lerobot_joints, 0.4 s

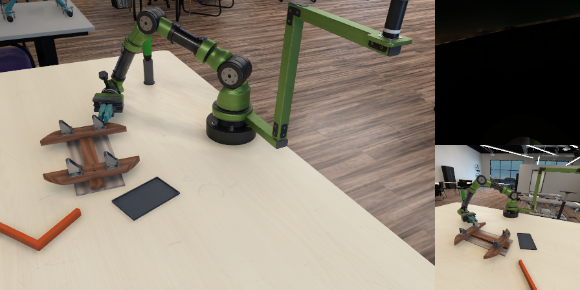R joints 52 63 1 88 22 123 -19, 380 -164 61, 42 91 -4, -91 42 -3, 6. Camera 602 977 674, -42 -74 -54, -88 47 3
{"j1.pos": 52.3, "j2.pos": 63.4, "j3.pos": 1.2, "j4.pos": 88.1, "j5.pos": 21.6, "j6.pos": 123.5, "j7.pos": -18.6, "grip.pos": 6}

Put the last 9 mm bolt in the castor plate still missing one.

{"j1.pos": 52.3, "j2.pos": 63.3, "j3.pos": 1.2, "j4.pos": 88.2, "j5.pos": 21.6, "j6.pos": 123.5, "j7.pos": -18.6, "grip.pos": 22}
